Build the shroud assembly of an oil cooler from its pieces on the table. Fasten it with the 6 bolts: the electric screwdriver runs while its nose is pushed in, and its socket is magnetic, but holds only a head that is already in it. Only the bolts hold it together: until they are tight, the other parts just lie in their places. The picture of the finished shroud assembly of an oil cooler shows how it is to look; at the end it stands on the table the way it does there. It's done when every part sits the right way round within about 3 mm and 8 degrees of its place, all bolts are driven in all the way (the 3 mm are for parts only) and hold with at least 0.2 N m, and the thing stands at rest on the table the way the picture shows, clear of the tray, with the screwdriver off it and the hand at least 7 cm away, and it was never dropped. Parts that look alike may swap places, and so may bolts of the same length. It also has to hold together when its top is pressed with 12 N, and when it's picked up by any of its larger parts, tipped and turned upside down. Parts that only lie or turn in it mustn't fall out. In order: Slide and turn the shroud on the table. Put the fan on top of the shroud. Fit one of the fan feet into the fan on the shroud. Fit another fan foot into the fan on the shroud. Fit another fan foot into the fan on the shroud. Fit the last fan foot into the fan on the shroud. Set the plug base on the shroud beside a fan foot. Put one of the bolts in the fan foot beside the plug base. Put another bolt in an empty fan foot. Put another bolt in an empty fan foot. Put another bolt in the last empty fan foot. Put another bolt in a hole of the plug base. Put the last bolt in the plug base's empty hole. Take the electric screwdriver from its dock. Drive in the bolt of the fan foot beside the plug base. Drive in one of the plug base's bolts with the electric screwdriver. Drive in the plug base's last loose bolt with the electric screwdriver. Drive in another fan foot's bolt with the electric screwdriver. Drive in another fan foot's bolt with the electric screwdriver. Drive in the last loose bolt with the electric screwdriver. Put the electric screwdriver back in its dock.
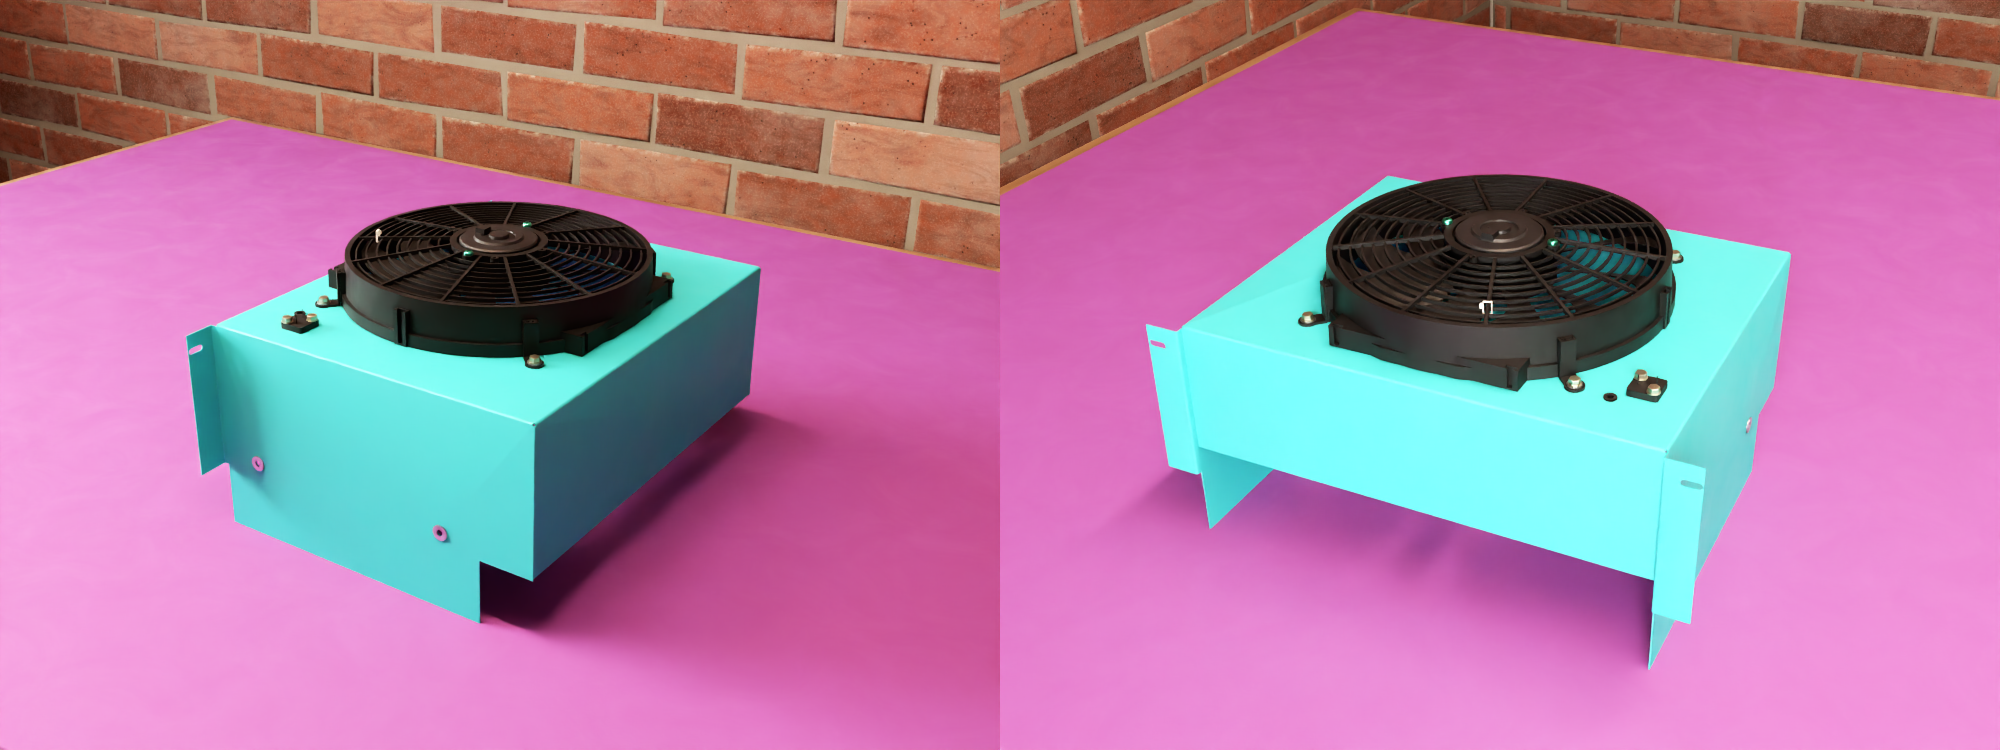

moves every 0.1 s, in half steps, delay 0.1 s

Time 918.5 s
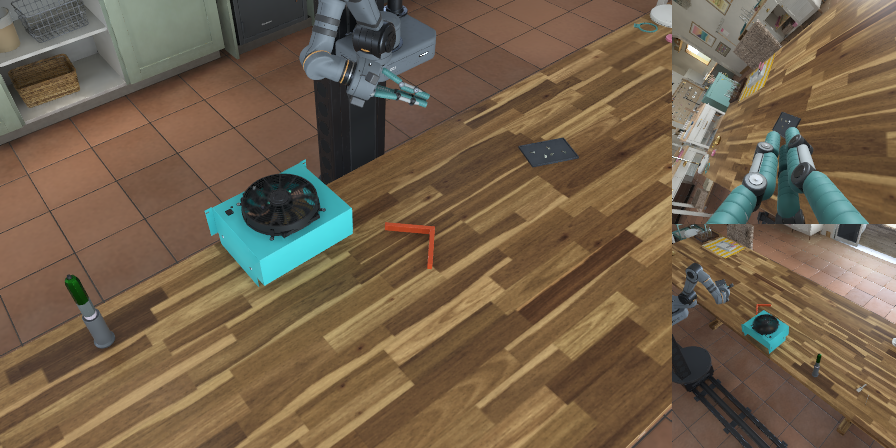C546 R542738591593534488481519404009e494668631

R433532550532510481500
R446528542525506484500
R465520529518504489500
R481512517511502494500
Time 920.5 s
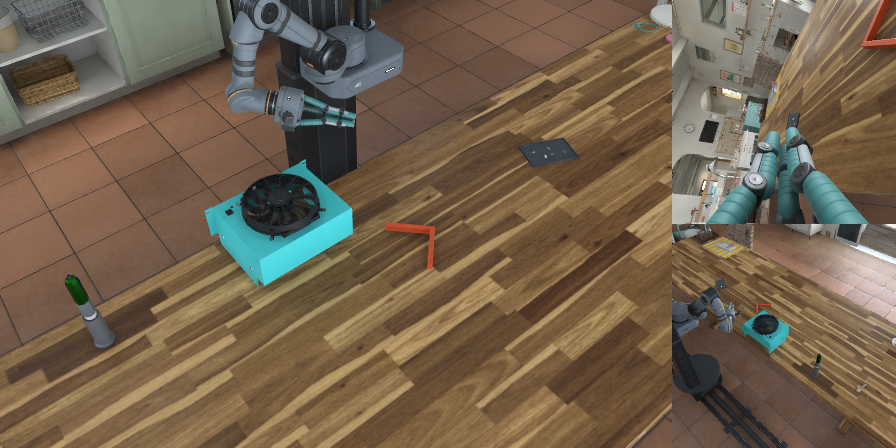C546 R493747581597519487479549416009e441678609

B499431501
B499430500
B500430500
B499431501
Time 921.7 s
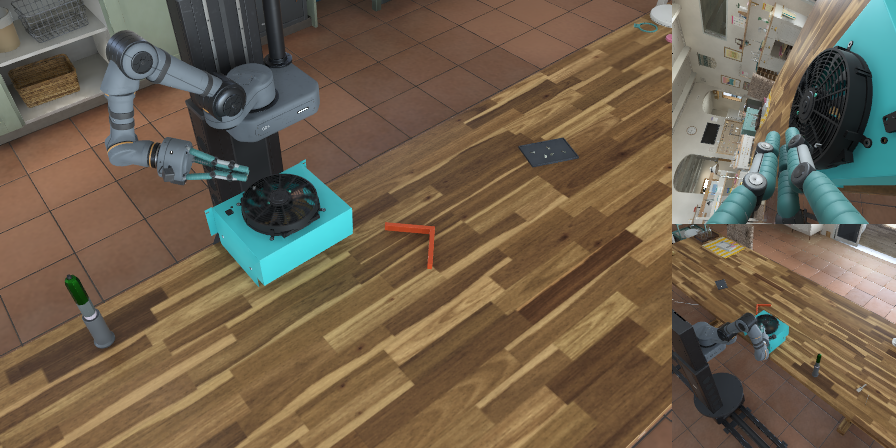C546 R427747532597519487479549416009e374678559

B500473500
B500482500
B500490500
R504500503
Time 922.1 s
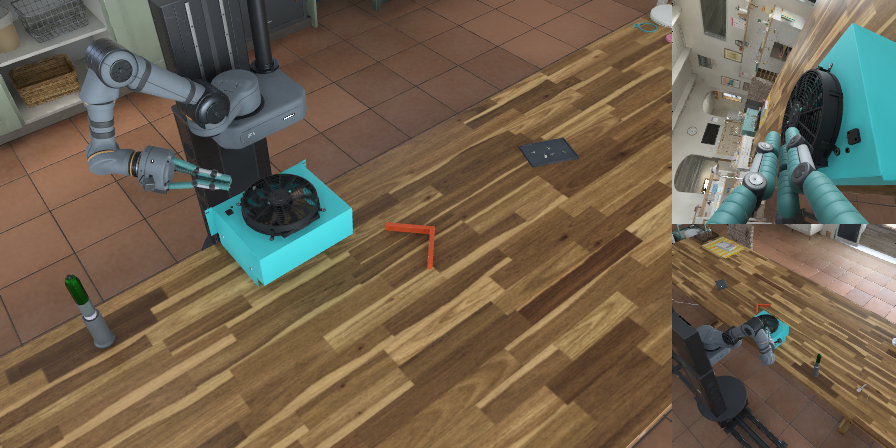C546 R418747526597519487479549416009e364678551

hold
hold
hold
hold
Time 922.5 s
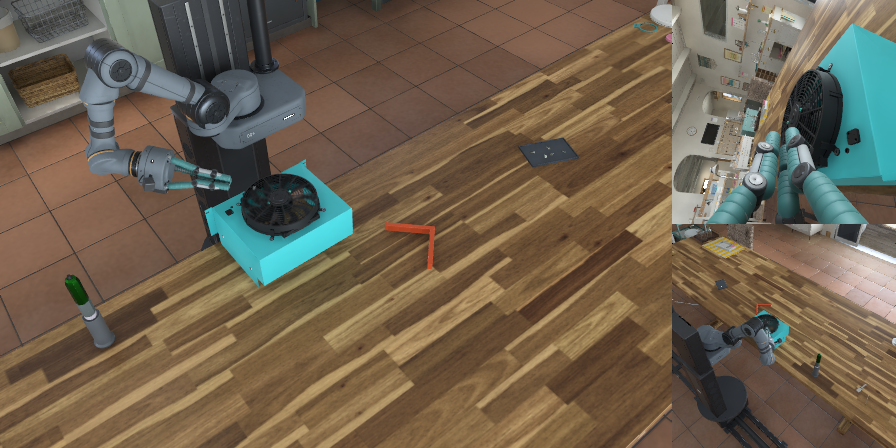C546 R419747526597519487479549415009e364678551

hold
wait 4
R502504502
R513514506
R520522512
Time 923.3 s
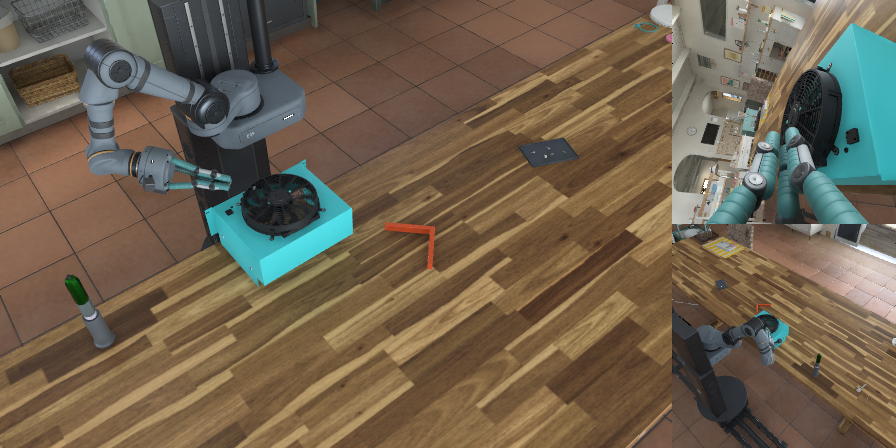C546 R419747526597519487479549415009e363679551

R515516509
R504506503
R500502500500500502500
R500500500
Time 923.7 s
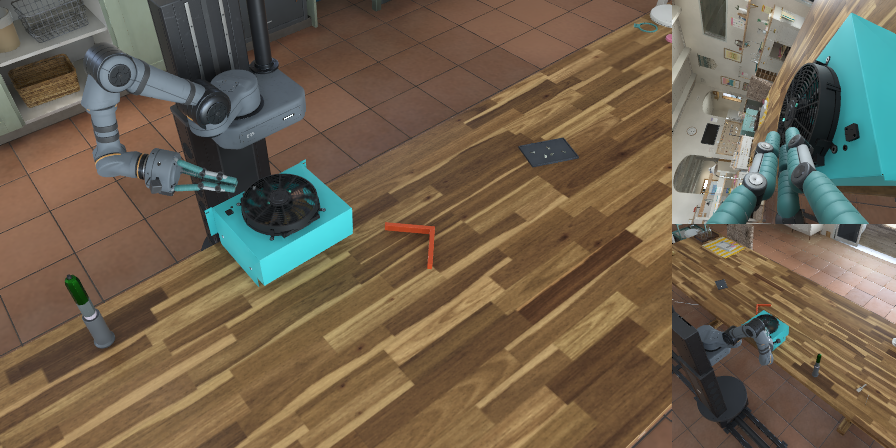C546 R421750527597519487479549415009e363680549

hold
hold
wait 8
R500502500
R500506500
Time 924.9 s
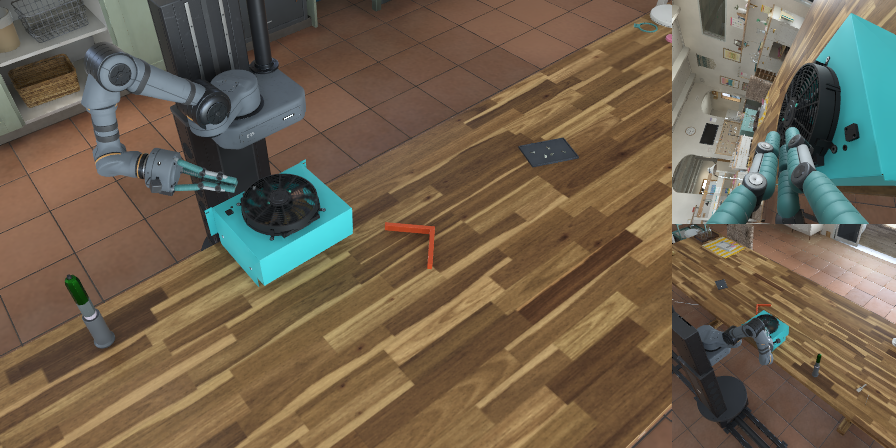C546 R422750527597519487479549415009e363680550

R500510498
R500512498
R500512498
R500512500
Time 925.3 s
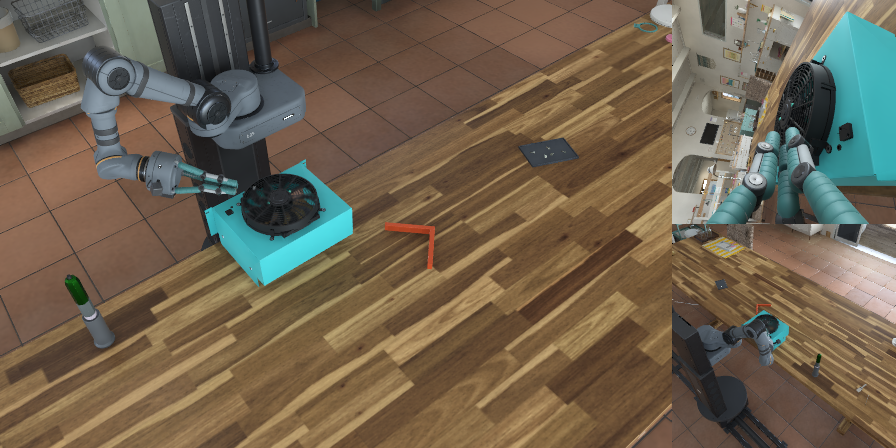C546 R422752527597519487479549415009e362682548

R500512500
R500512498
R500512498
R502510500
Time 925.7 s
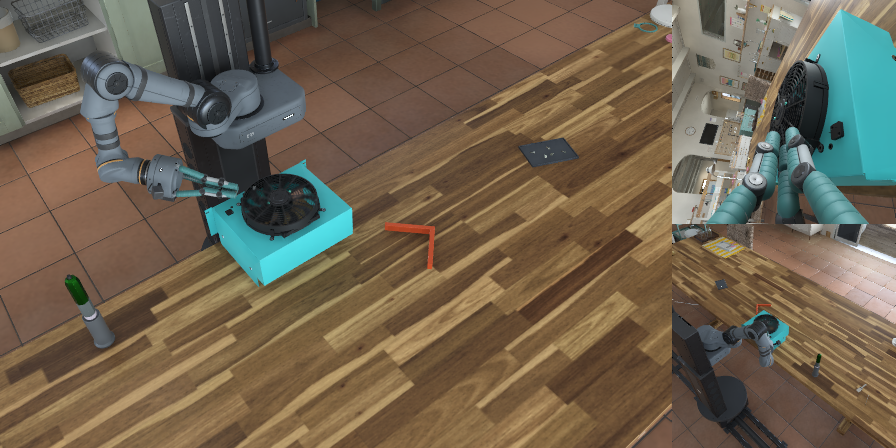C546 R422755527597519487479549415009e361684547

R500510500
R500512500
R500512500
R500510500
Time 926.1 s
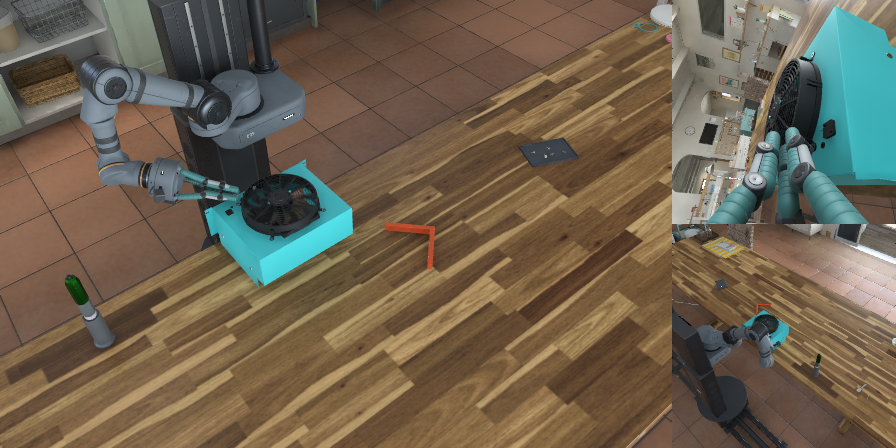C546 R422758527597519487479549415009e360686546

R498510500
R498512500
R500512500
R500510500
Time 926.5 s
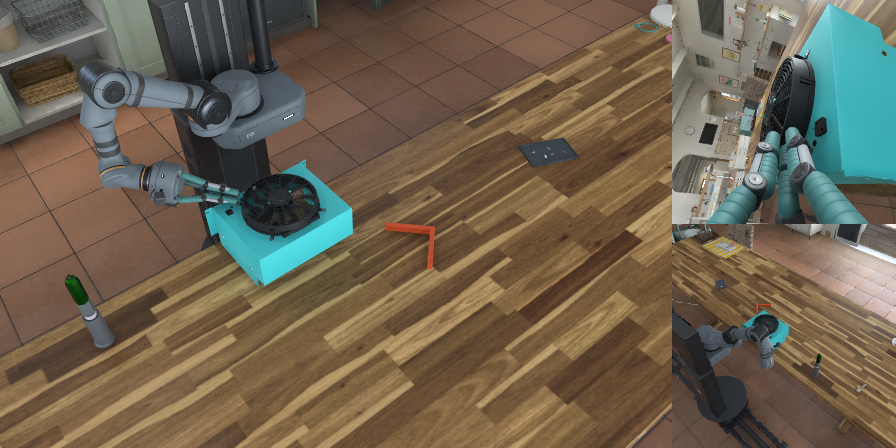C546 R421760527597519487479549415009e359688545

R500508500
hold
hold
hold
hold
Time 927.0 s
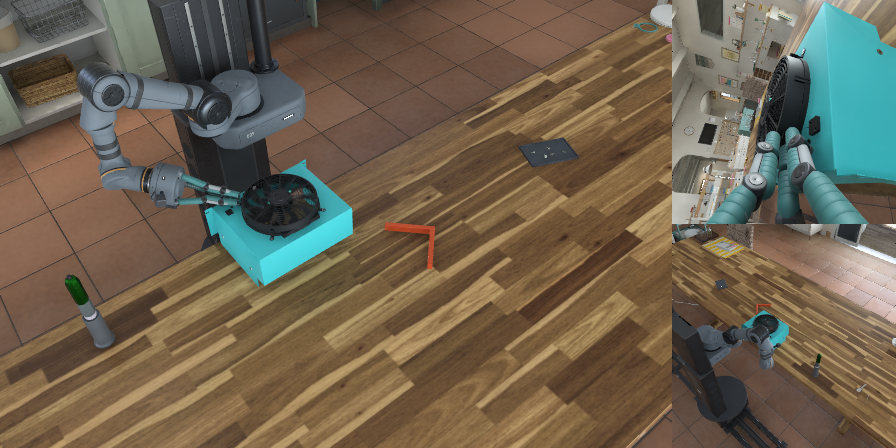C546 R422761527597519487479549415009e358689544

hold
R502500500
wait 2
R500502500
hold
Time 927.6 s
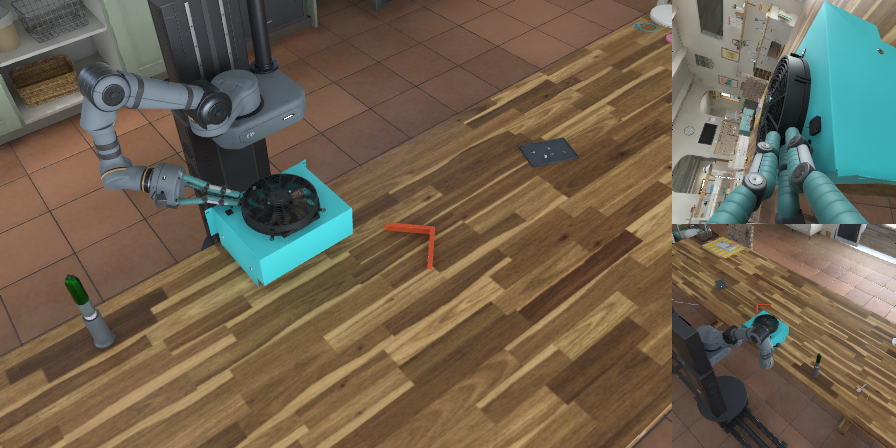C546 R422761527597519487479549415009e358689544

hold
R500502500
hold
hold
R500502500
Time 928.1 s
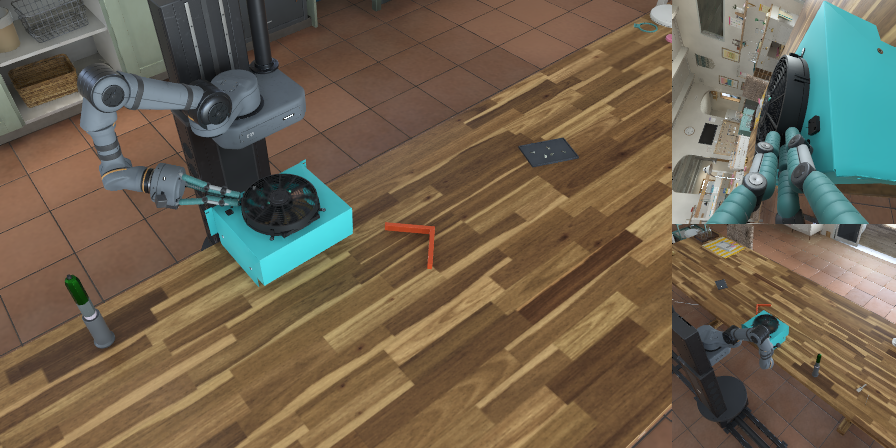C546 R422762527597519487479549415009e358690544

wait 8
R500502502
hold
R498500500
hold
R498502498
hold
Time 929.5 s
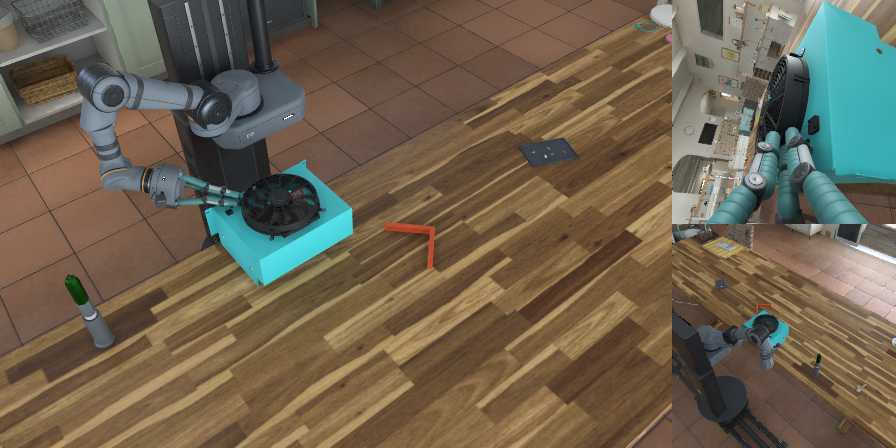C546 R422762527597519487479549415009e358690544

R501500496
R503500496
R504502499
R504502503
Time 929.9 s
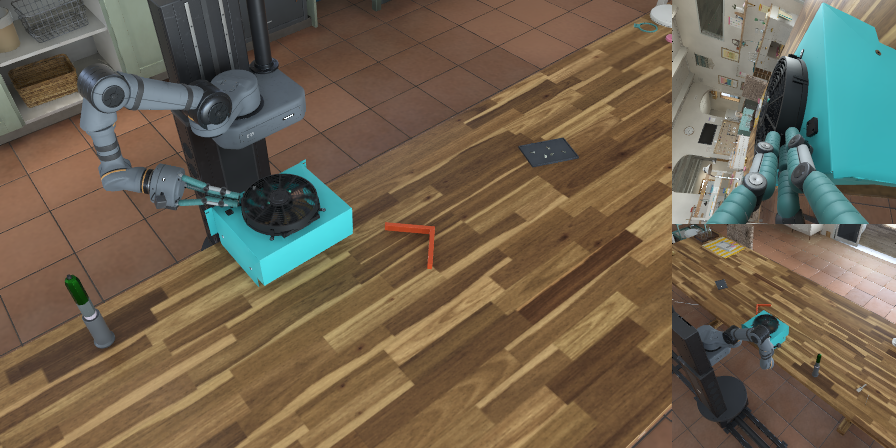C546 R422762526597519487479549415009e358690544

hold
R502500502
R502502502
R500502502
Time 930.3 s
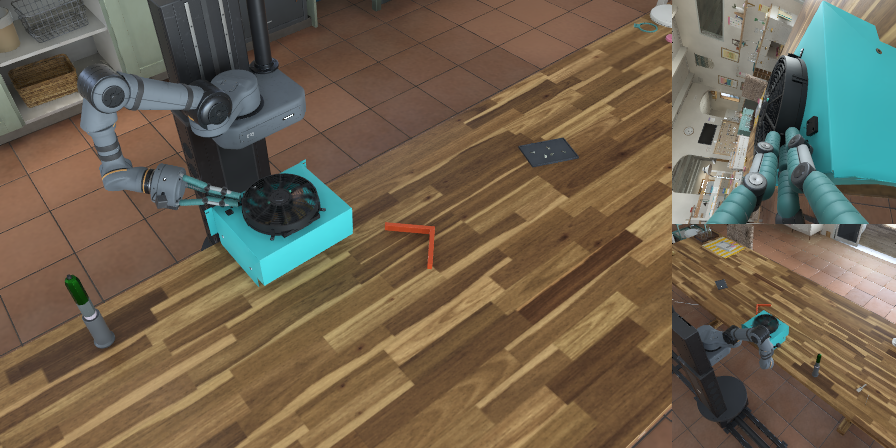C546 R422762527597519487479549415009e358690544

hold
R498500500
R498502498
hold
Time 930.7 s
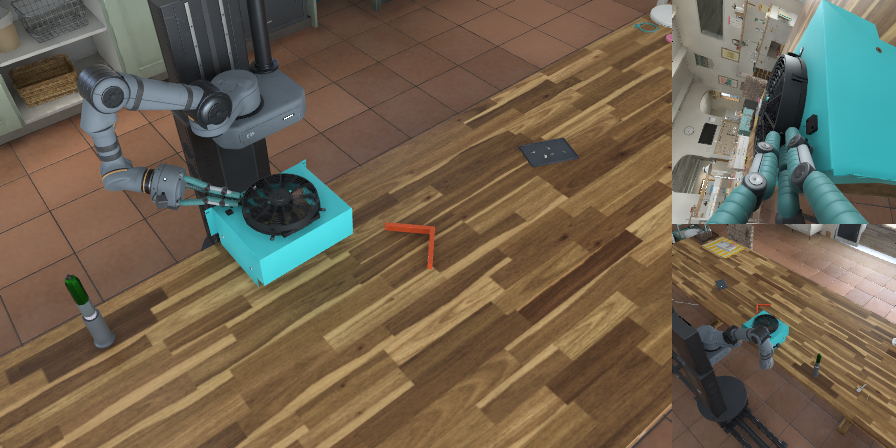C546 R422762527597519487479549415009e358690544

hold
hold
hold
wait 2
Re509502506
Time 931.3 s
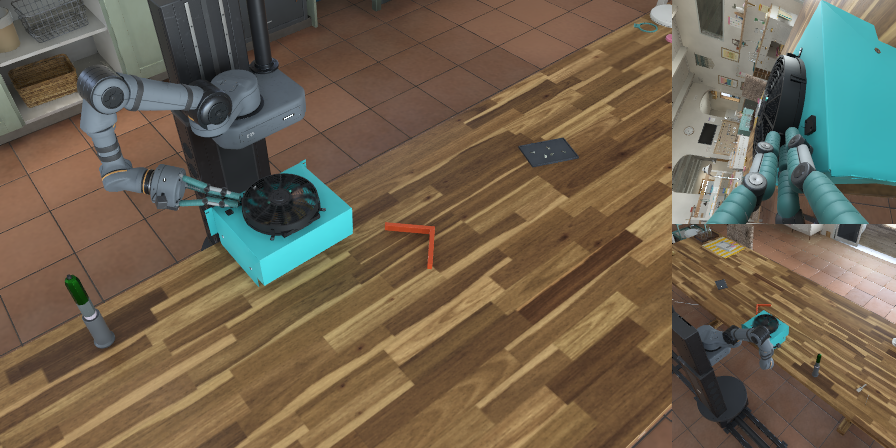C546 R422763527597519487479549415009e358690544

R502500500
hold
hold
R500500500
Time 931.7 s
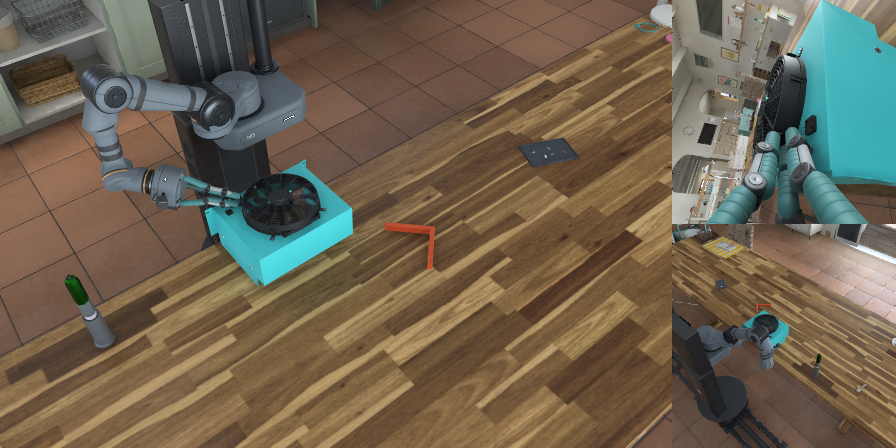C546 R422763527597520487479549415009e359691544

hold
hold
hold
hold
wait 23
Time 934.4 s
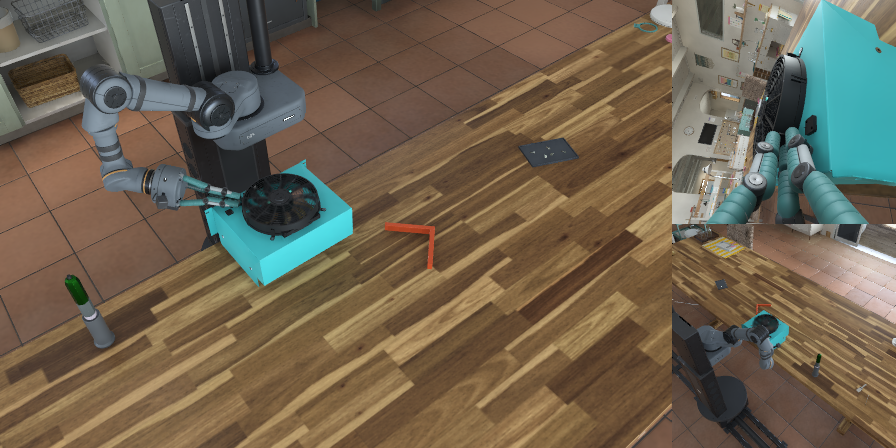C546 R422763527597519487479549415009e359691544

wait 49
R500500500500500500514
R500500500500500500506
hold
hold
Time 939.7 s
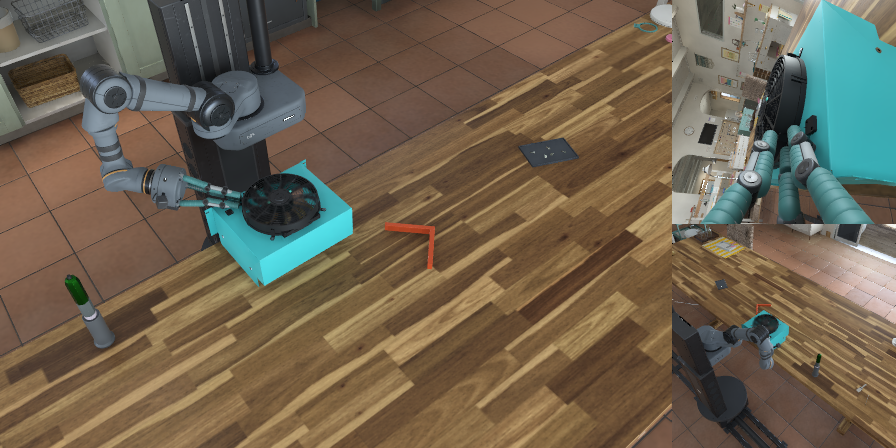C546 R422763527597519487479549415015e359691544

R500498500
R500494500
R498488502
R496478501
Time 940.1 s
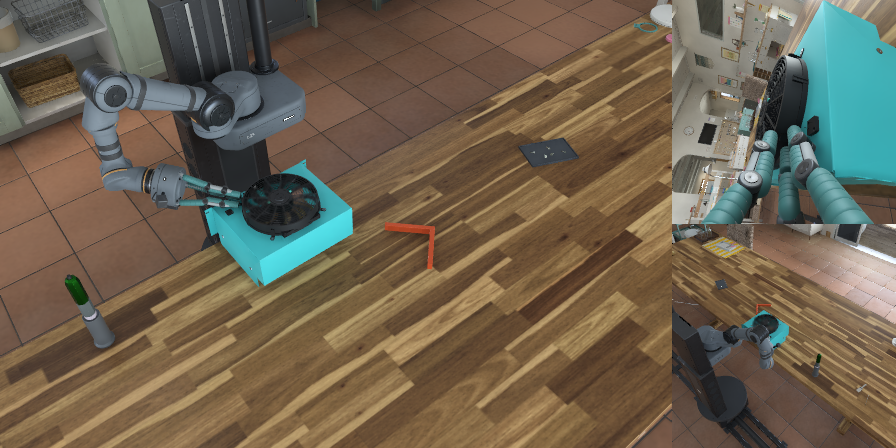C546 R422762527597519487479549415015e359690545

R496466501
R508450501491498507500
R522434502481494515500
R538420501474490522500
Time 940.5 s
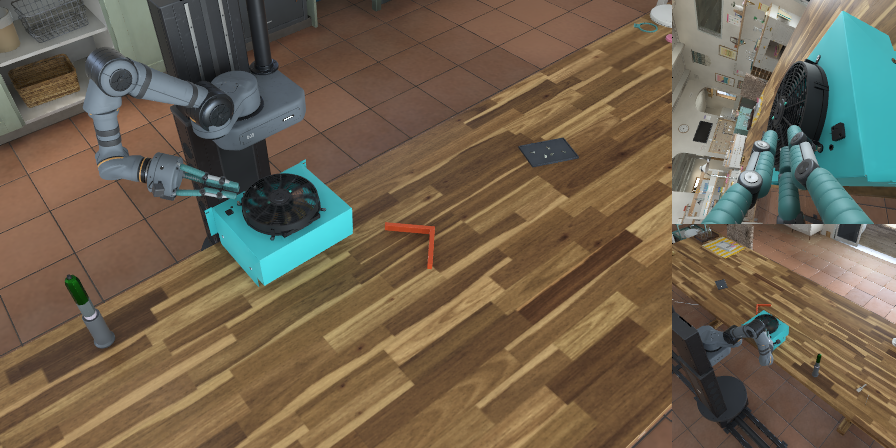C546 R422753527596523487478544413015e364682549

R549414498467488525500
R565422499465486526500
R581438502465484526500e633448567
R595464502467482525500
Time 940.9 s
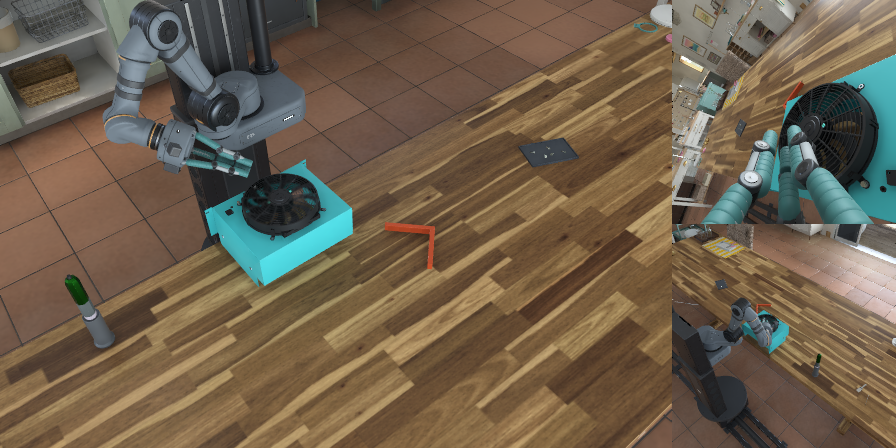C546 R434736527591540488479517404015e390664564

R602486499472480524500
R602498499474478524500
R601502501472478524500
R601506501472480524500
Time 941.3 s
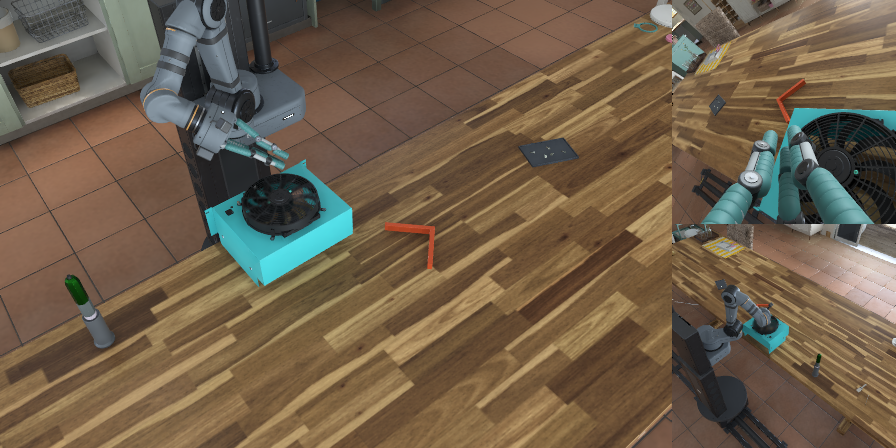C546 R456733527583555491494493400015e415659576

R601506501471480526500
R602504499471482526500
R604502500471482526500
R602500499474478524500
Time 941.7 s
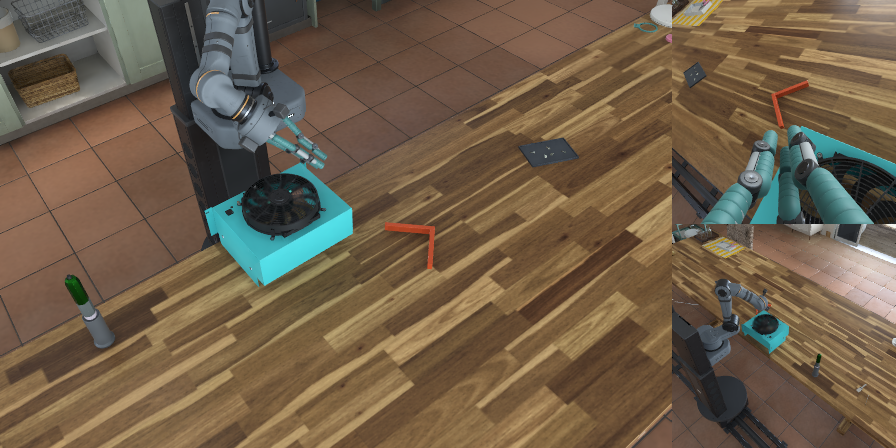C546 R479734527573568491513473405015e431659586

R602500499476474524500
R602504497478474525500
R602510499477472527500
R589534499479468527500
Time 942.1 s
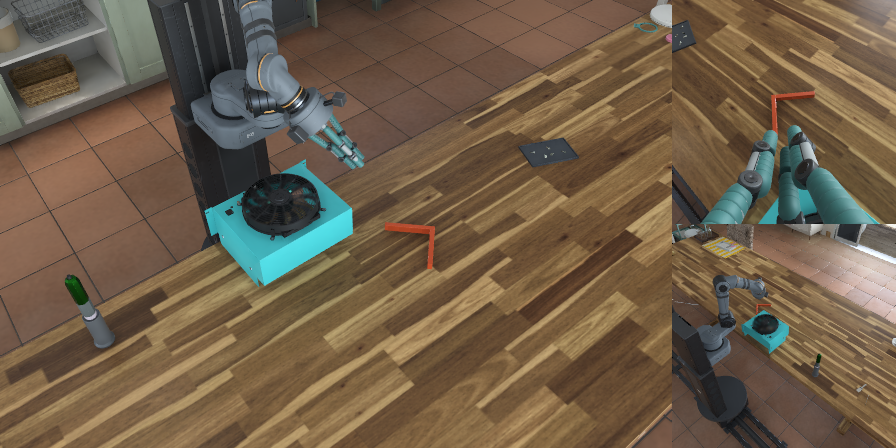C546 R501735527560579492538462415015e441659589

R573562500481466527500
R549584498483464526500
R533596500486464524500
R525604498486466522500
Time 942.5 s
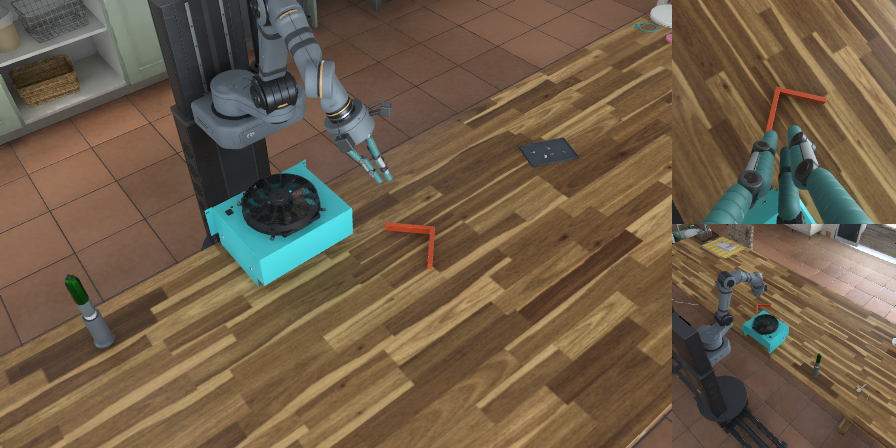C546 R515749527545589495566464434015e454661580

R525608498488468522500
R523606498488466524500
R521602497488466524500
R518592499488470520500
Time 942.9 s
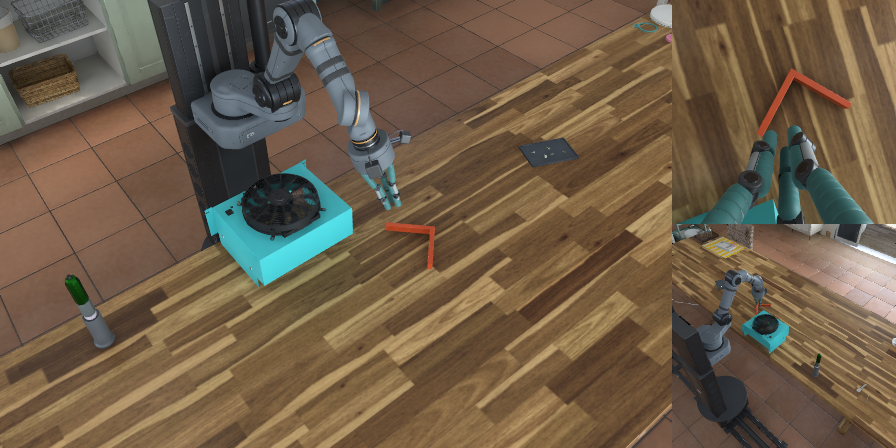C546 R521772527529596497586473457015e468668570

R516580501491474517500
R510558500492482513500
R506536499495490507500
R502514498497494504500
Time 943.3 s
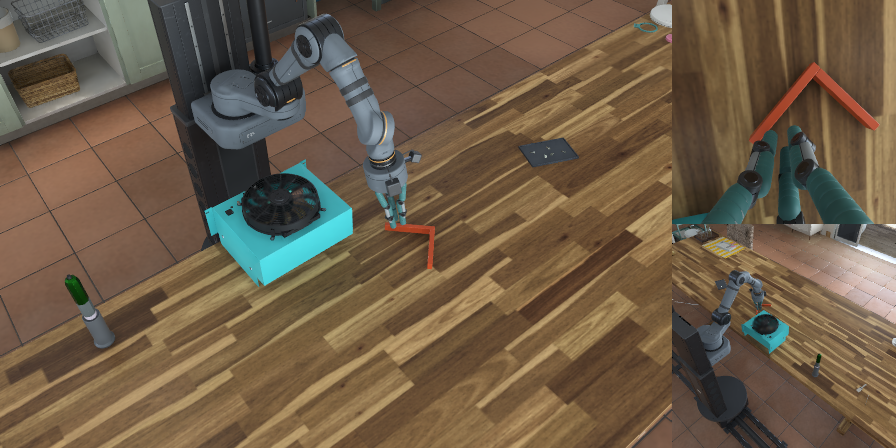C546 R524787527518598496595481474015e479676565

hold
R498502500
hold
hold
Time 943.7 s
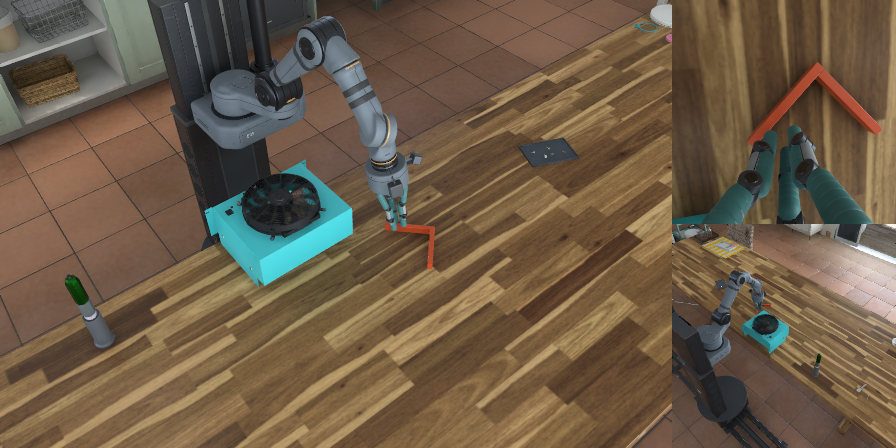C546 R524788527518598495595482476015e481677564

hold
B500504500
B500511500
B500520500
B501528500
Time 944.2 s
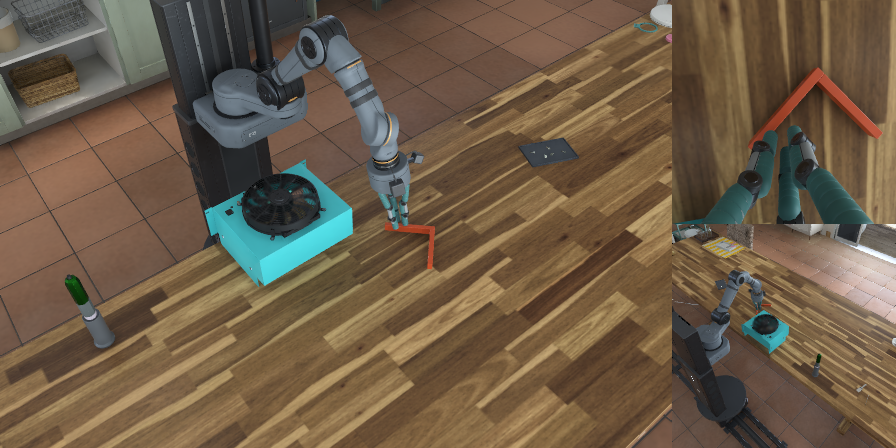C546 R526788529518598495595482475015e482677565

B501536500
B500543500
B500549501
B501554501
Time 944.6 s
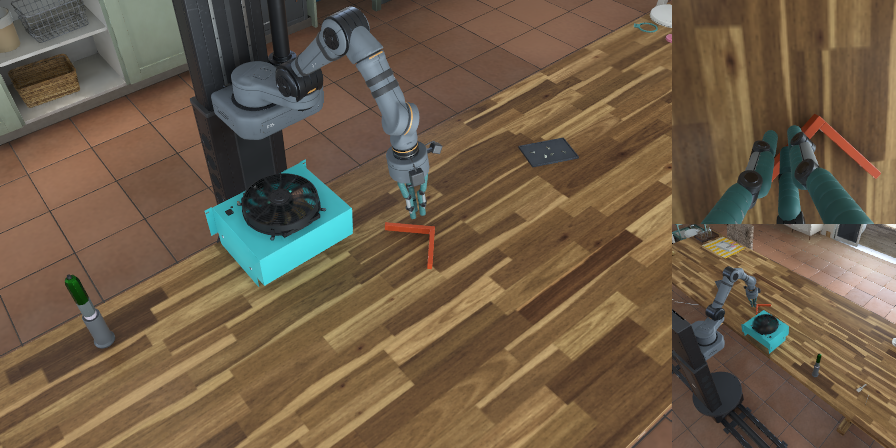C546 R540788539518598495595482476015e494677574

B501559500
B500563500
B501566500
B502568500
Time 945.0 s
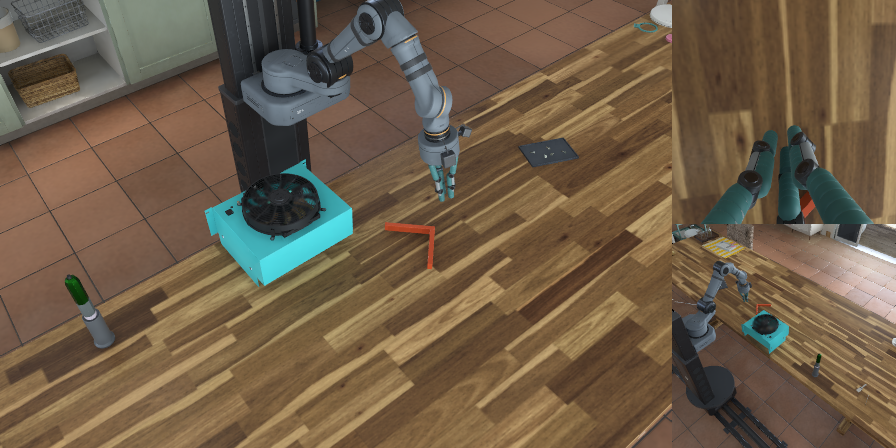C546 R561788555518598495595482476015e515677590

B501570500
B500570501
B501569501
B501568501
